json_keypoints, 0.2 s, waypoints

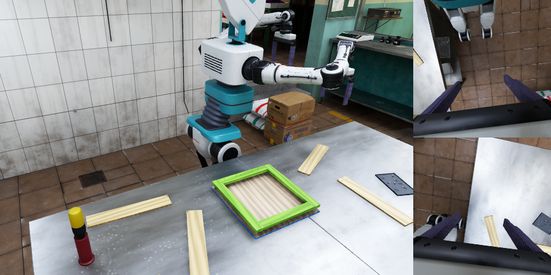R 436 -374 1002, 0 0 -100, 1 -100 0, 128. L 441 31 1098, 0 0 -100, -2 100 0, 128. Base. Camera -887 -1298 1555, 46 75 -47, 86 -51 2
{"right": {"points": [436.5, -373.1, 1122.3, 435.4, -299.7, 1002.0, 437.5, -447.7, 1002.7]}, "left": {"points": [440.9, 31.1, 1218.0, 439.5, 105.2, 1098.1, 441.9, -42.8, 1097.9]}, "base": [0.0, 0.0, 0.000]}

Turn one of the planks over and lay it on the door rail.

{"right": {"points": [430.7, -378.7, 1123.3, 430.2, -305.3, 1003.0, 431.0, -453.3, 1003.7]}, "left": {"points": [440.5, 26.2, 1219.0, 440.3, 100.2, 1099.0, 441.0, -47.8, 1099.0]}, "base": [-26.1, 0.0, 0.000]}
